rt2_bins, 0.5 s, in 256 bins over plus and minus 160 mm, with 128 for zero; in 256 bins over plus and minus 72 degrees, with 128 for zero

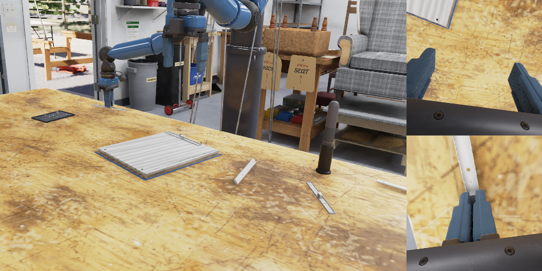R 226 -501 793, 1 0 -100, 97 23 1, 7. L 620 213 1097, 0 0 -100, 0 100 0, 94. Base. Camera 1427 810 1244, -79 -52 -32, -56 83 5

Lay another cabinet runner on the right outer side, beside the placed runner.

0 150 179 139 128 128 122 254 128 128 128 128 128 128 0 128 128 128
